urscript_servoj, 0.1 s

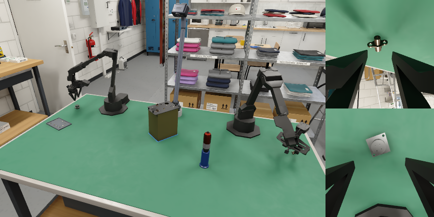R joints -74 -11 129 -1 62 1, 129 -729 851, -1 -1 -100, -97 -25 1, 62. L joints -29 16 119 -40 72 133, 252 721 795, -56 39 -73, -63 -78 7, 30. Camera 1341 318 1507, -85 -26 -45, -29 96 0
servoj([-1.2990, -0.1919, 2.2431, -0.0163, 1.0846, 0.0224]) # right
rq_move(17) # right
servoj([-0.5119, 0.2874, 2.0820, -0.7043, 1.2535, 2.3191]) # left
rq_move(140) # left

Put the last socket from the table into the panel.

servoj([-0.6298, 0.2396, 2.0400, -0.5242, 1.2314, 2.0929]) # left
rq_move(182) # left
